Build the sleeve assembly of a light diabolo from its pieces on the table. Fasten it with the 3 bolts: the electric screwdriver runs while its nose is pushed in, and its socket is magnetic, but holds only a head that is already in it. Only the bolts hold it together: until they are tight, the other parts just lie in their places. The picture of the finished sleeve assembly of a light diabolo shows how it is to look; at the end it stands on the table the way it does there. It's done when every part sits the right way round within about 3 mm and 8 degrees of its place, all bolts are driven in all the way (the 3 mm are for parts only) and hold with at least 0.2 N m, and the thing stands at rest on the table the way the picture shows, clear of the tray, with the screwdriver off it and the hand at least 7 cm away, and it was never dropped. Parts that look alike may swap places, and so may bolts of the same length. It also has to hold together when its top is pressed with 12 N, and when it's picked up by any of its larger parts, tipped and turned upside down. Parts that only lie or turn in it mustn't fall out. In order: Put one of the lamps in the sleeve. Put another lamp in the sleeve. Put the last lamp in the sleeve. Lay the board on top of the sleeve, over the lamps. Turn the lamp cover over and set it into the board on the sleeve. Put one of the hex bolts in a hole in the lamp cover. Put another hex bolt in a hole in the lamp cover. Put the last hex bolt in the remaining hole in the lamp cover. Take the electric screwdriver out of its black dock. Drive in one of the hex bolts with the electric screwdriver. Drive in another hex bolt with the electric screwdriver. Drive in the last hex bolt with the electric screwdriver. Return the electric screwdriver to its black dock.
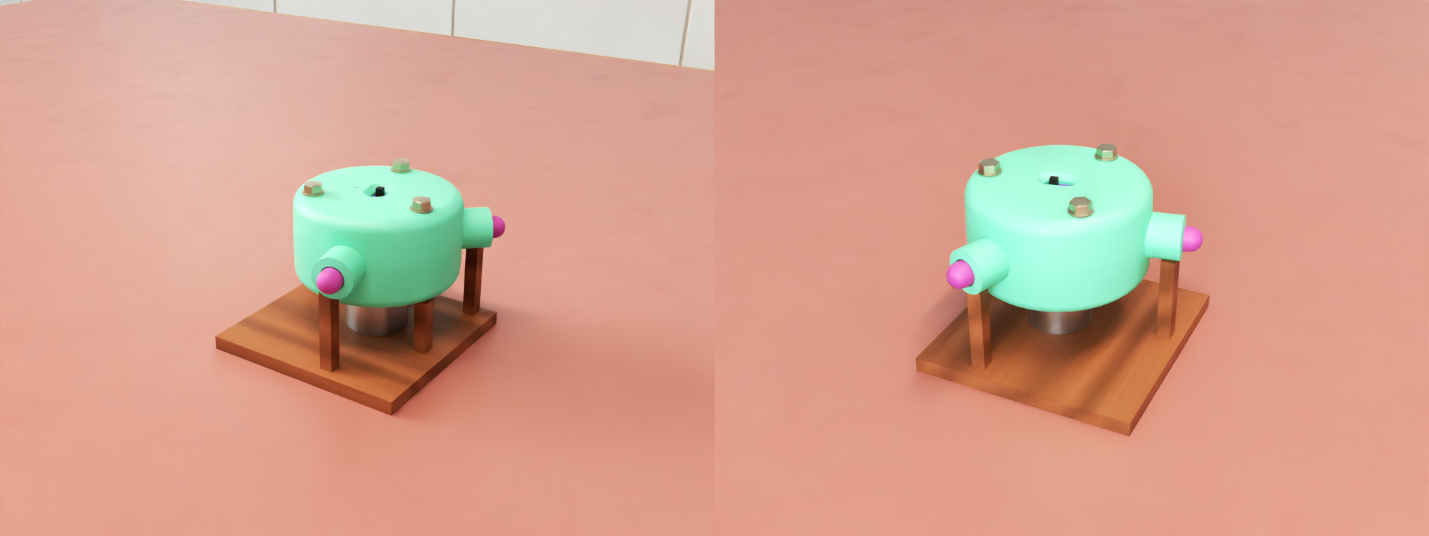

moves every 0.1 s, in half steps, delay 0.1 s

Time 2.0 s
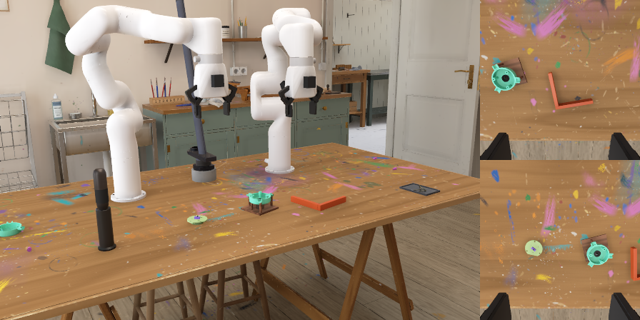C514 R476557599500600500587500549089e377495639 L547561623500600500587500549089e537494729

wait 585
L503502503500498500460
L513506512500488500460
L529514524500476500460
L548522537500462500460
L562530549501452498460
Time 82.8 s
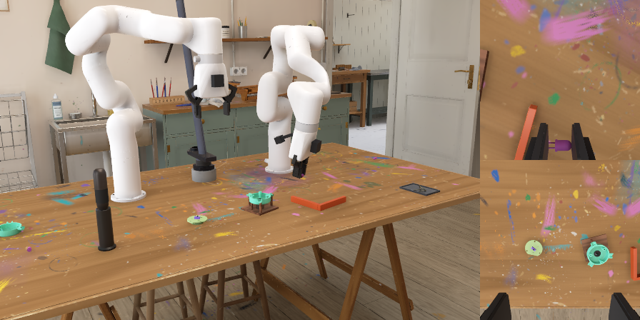C514 R476557599500600500587500549089e377495639 L544611624488597521560490580023e545496705

L414500432508554525500
L416502435508550525500
L431512447507542522500
L448524462504530518500
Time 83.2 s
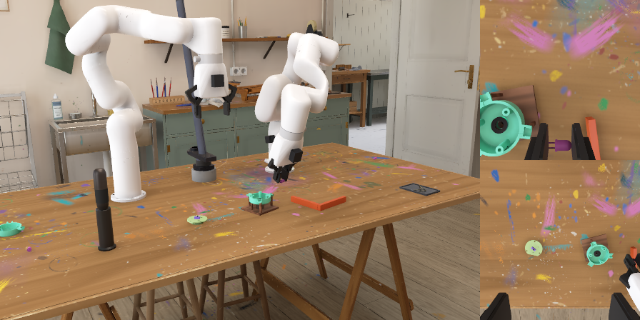C514 R476557599500600500587500549089e377495639 L527611610481593533585499552023e559507687

L470532480501516511500
L483528494499506504500
L496518501
L498506501
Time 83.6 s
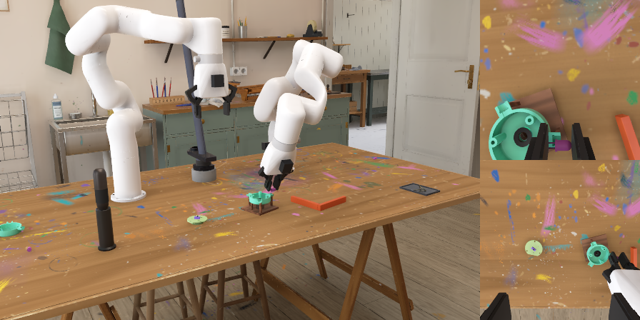C514 R476557599500600500587500549089e377495639 L521617607479591536590504543023e562515678

L502502501500500500500
L502500501
hold
hold
hold
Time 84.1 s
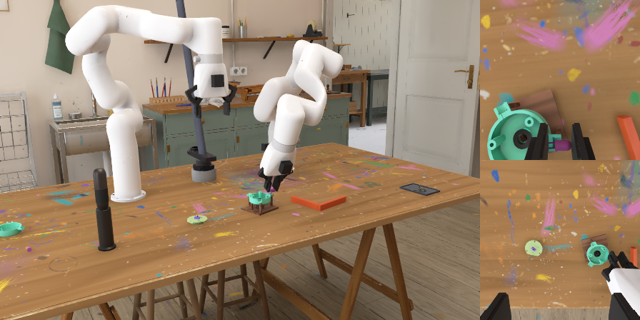C514 R476557599500600500587500549089e377495639 L521617607479591536590504542023e562515677

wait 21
L499502498502500501500
L495506495506500502500
L495508497506500502500
L499504498504500501500
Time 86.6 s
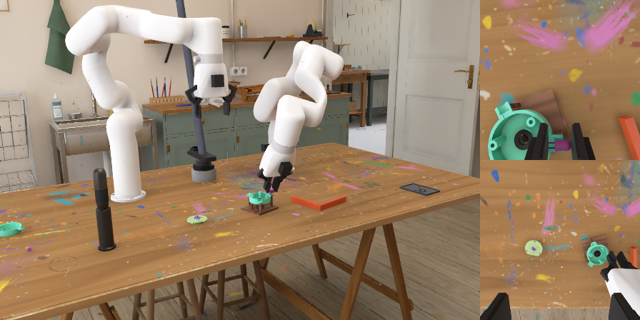C514 R476557599500600500587500549089e377495639 L521618606478590538590504543023e562516676

hold
hold
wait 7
L501502502
hold
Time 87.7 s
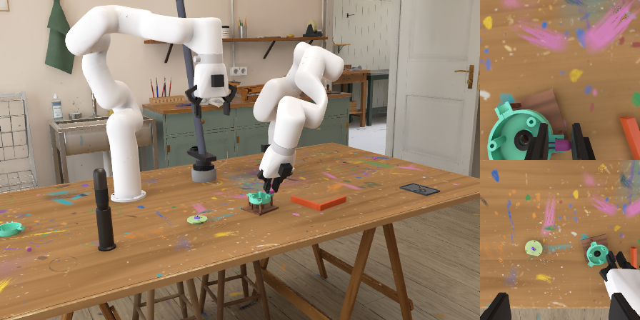C514 R476557599500600500587500549089e377495639 L521618606478589539590503543023e562517675

L502504501
hold
L498502499
hold
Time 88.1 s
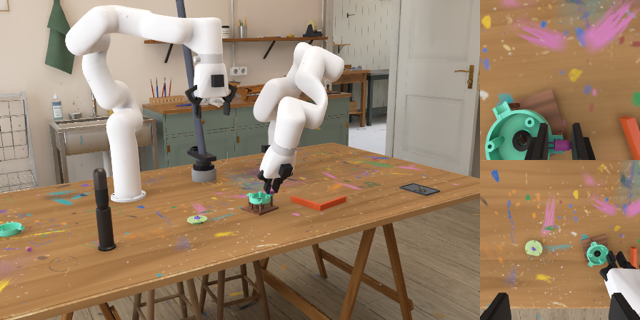C514 R476557599500600500587500549089e377495639 L521619606478589539590503543023e562517675

L496500499
hold
hold
L501502498
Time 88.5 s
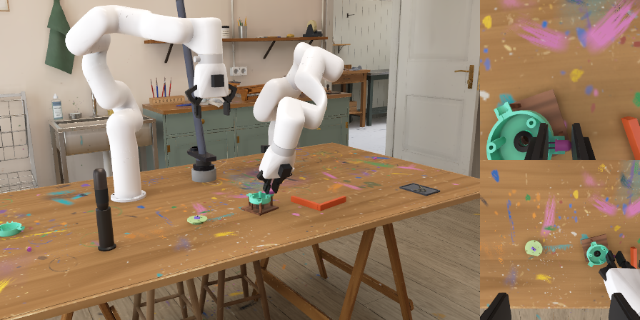C514 R476557599500600500587500549089e377495639 L520619606478589539590503542023e562517675

hold
L500502500
L502502501
hold
hold
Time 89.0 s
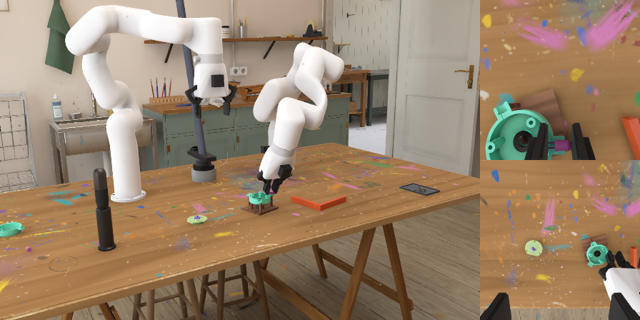C514 R476557599500600500587500549089e377495639 L521619606478589539590503542023e562518674

hold
hold
hold
hold
hold
hold
hold
hold
hold
hold
hold
hold
hold
hold
hold
hold
hold
hold
hold
hold
hold
hold
hold
hold
hold
hold
L500502500
L498502499
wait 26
L500502500500500500505
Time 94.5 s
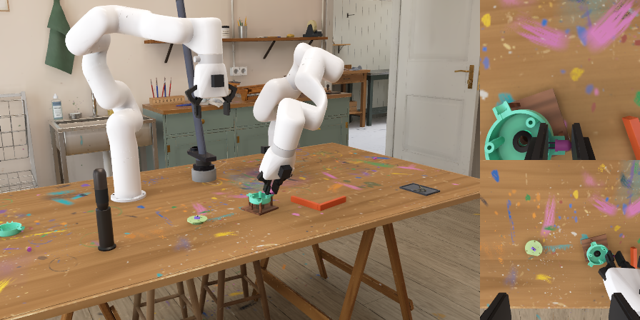C514 R476557599500600500587500549089e377495639 L521619606478589539590503543023e562518674

hold
hold
hold
L500498500
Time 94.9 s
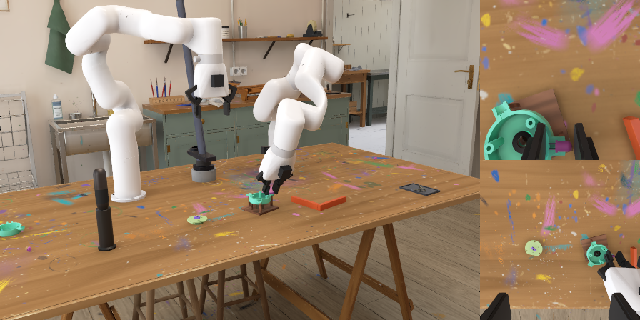C514 R476557599500600500587500549089e377495639 L521620606478589539590503542028e562518674

hold
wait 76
R498500499500502500460 L502498501
R486506490500506500460 L503482503
R468512479500512500460 L511462505499496498500
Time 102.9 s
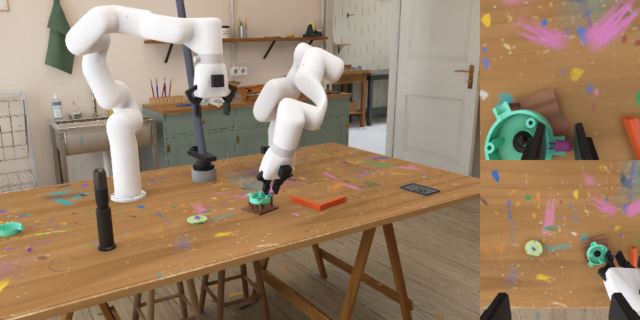C514 R476557599500600500587500549089e377495639 L521619606478589539590503542028e562518674

R447522467500522500500 L532444512496490493500
R432530461498528499460 L556438523497482489500
R415538453498534499460 L579438531496474484500
R408540449498536499466 L586440535496472482500
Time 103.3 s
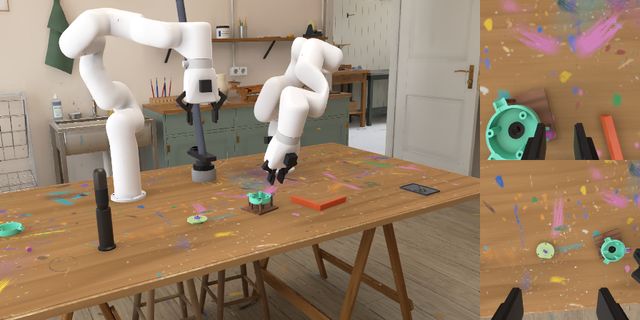C514 R466561593500600500593500536066e370497641 L527610609480591536588500548028e561511682

R408542449498538499500 L590444534494470484500
R414544451498538499500 L593446533494470484500
R410546450499538498500 L591444532494468484500
R406546447499538498500 L586446535494468484500
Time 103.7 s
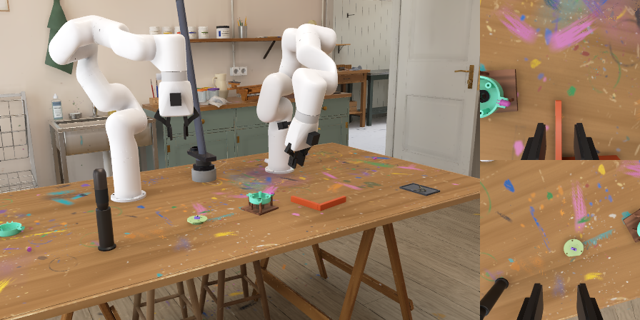C514 R448570583500600499599500511031e361501647 L545598615484595527575493566028e554500698

R405544444498538499500 L592442536493468486500
R409542443498536499500 L594442537493468486500
R411538444498536499500 L595440531491468487500
R409536445498538499500 L592440528491468487500
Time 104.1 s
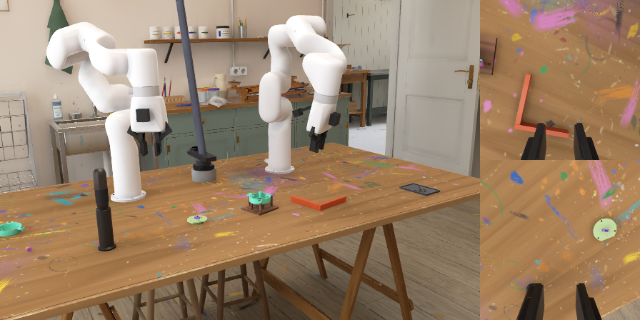C514 R429579572501600498599498484032e358503653 L563586623489597519557490581028e542495709

R407540445498538499500 L594440529491468487500
R409542443498538499500 L593444533490468489500
R412546448498538499500 L592446535490468489500
R412544450498538499500 L594448537490468491500
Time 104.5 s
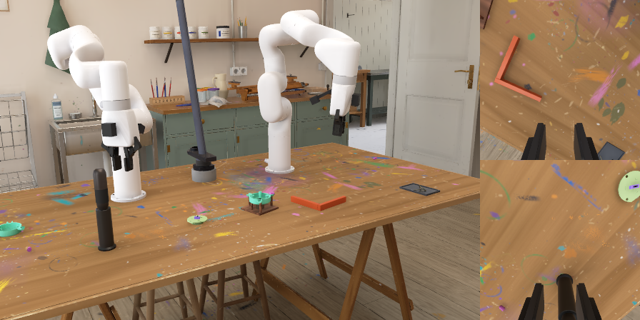C514 R410587561502600498591497459032e361502655 L582574629494599510537492593028e535494715

R412544450499536498500 L580450533490470491500
R413544446498536499500 L570456531491474494500
R410544448496538499500 L552464522493480494500
R412542450496538499500 L539476516495486497500
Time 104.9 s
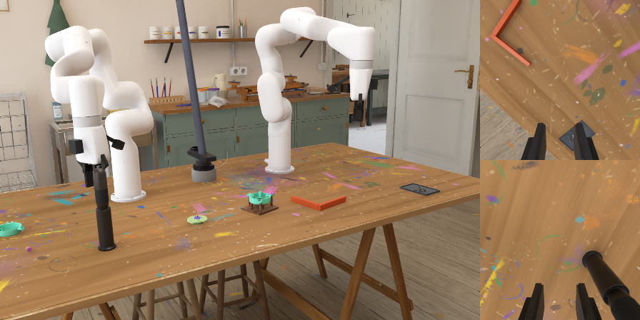C514 R392596551502600497577496436032e368499650 L599564636499600502516498599028e532494717

R406544447499538498500e548484434 L519486507
R413542444499536498500
R420538452498532499500 L498500499
R433528458496526501500e643504405
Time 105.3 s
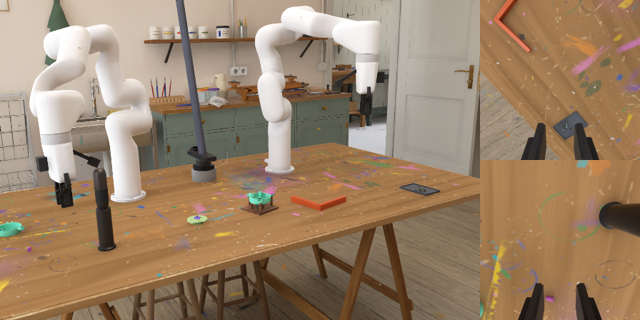C514 R372606540503600496555495416032e385495632 L604560638500600500510500600028e532494717

R440528460496524501500
R445546465498522499500
R455562476498520499500
R470560482498512499500
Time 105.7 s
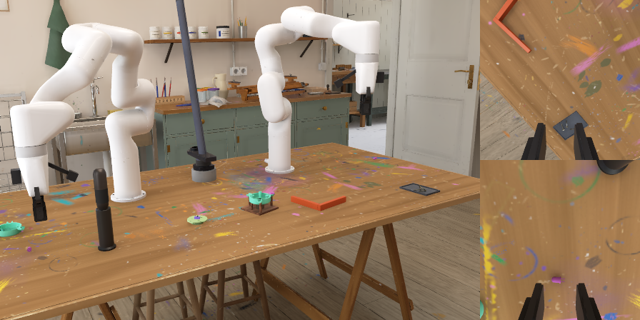C514 R361612533503600495541494409032e403499617 L604560638500600500510500600028e532494717

R487552488498506499500
R496546493
R501542498
R501524498
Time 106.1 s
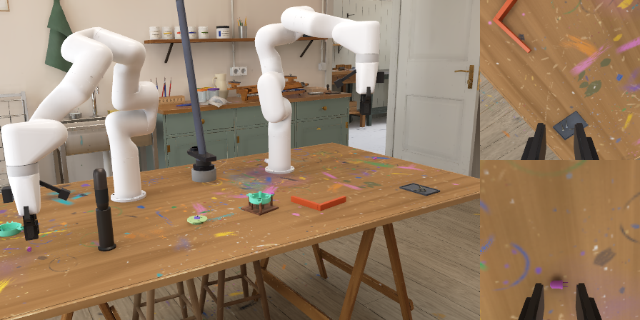C514 R356624531503600494535494407032e406505605 L604561638500600500510500600028e532494717

hold
hold
hold
hold
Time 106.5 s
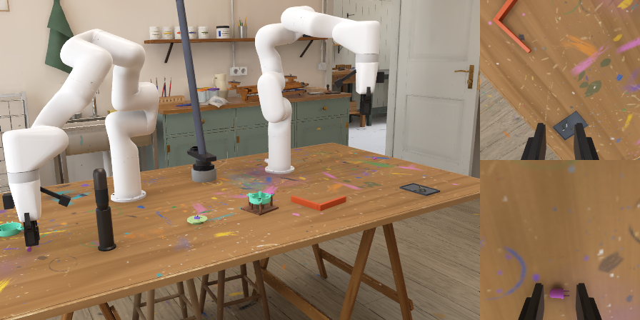C514 R356627531503600494536493407032e406506603 L604561638500600500510500600028e532494717

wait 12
R500506500
R500516500
R500524500
R501520498
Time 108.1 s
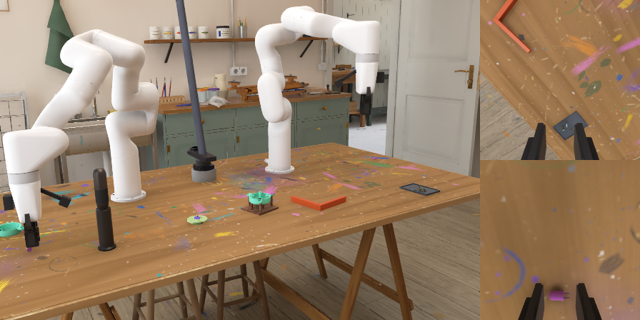C514 R356628531503600494535493407032e406507602 L604561638500600500510500600028e532494717

R501514498
R500506500
hold
hold
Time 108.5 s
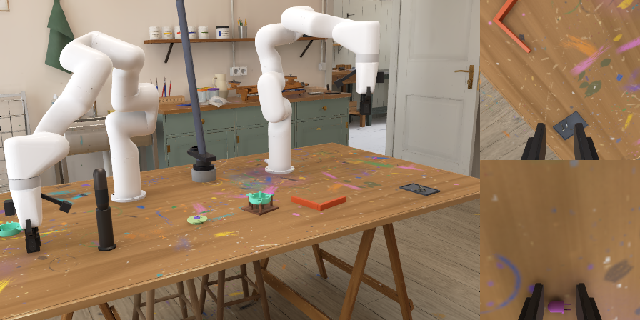C514 R356631530503600494536493407032e406508600 L604561638500600500510500600028e532494717

hold
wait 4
R500500500500500500489
hold
hold
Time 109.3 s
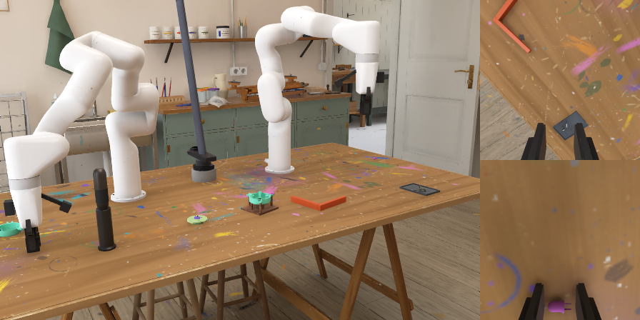C514 R356631530503600494536493407028e406508600 L604561638500600500510500600028e532494717

hold
hold
R500500500500500500497
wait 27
R500498500
R500482500
R500460500e504484526
